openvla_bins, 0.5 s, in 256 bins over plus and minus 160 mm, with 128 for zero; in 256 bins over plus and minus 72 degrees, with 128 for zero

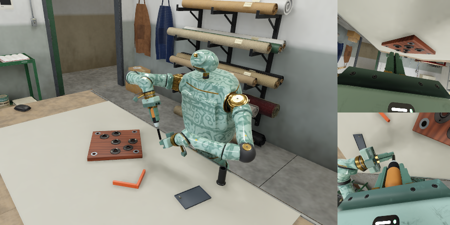R -74 35 1414, 24 97 10, -62 7 79, 31. L -36 169 1420, -57 20 79, -75 25 -61, 3. Base. Camera 863, 4 -91 -42

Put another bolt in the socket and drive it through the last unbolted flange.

129 134 130 128 128 128 1 128 128 128 128 128 128 0 128 128 128
